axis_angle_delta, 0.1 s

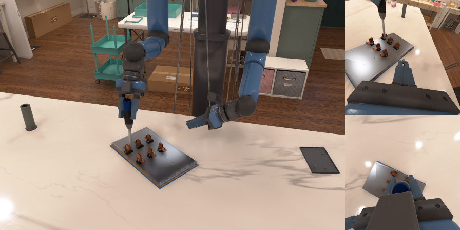R 501 -210 181, 52 1 -85, 0 -100 -1, 35. L 381 -2 99, 1 -88 -48, -100 -1 0, 3. Camera 1369 166 747, -83 -20 -52, -24 97 0

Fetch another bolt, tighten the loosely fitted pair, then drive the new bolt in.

right position: 0.0 0.0 0.9; rotation: -0.99 -0.08 -0.06 0.2; gripper: 0.0
left position: 0.0 0.0 0.0; gripper: 0.5
